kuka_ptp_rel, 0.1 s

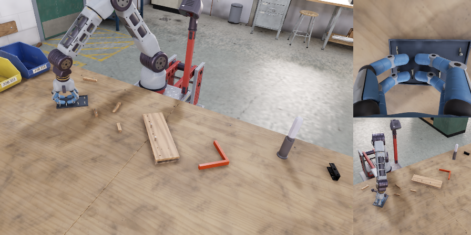R joints 22 28 107 -16 49 -145, 783 -243 11, -11 -18 -98, -70 72 -5, 9, tips 18 -13 131, 18 12 130, -18 12 131, -18 -12 130. Torso joints 214. Base. Camera 1561 660 764, -75 -29 -59, -42 90 9

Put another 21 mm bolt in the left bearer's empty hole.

PTP_REL {A1 0.01, A2 0.09, A3 0.03, A4 -0.03, A5 -0.12, A6 0.04}
GRIP(9.2)
